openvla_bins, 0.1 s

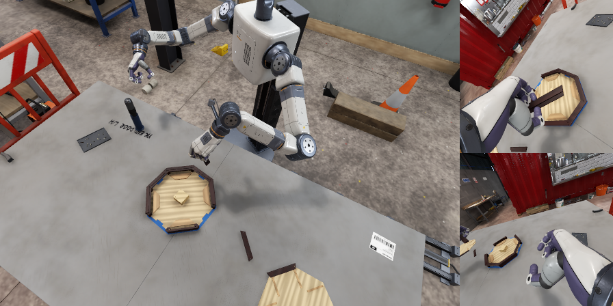R -396 -335 1096, 52 83 19, -71 55 -44, 20, tips 17 22 106, 17 71 107, 7 43 74, -10 40 66, -21 39 59. L -106 10 910, -5 54 84, 87 -40 30, 7, tips 17 -31 106, 18 -62 108, 7 -45 63, -10 -43 56, -22 -42 51. Base. Camera 1048, 5 -54 -84

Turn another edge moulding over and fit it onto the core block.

128 128 128 128 128 128 54 128 128 128 128 128 128 128 128 128 128 128 128 128 128 128 128 128 128 128 128 128 0 128 128 128 128 128 128 128 128 128 128 128 128 128 128 128 126 130 119
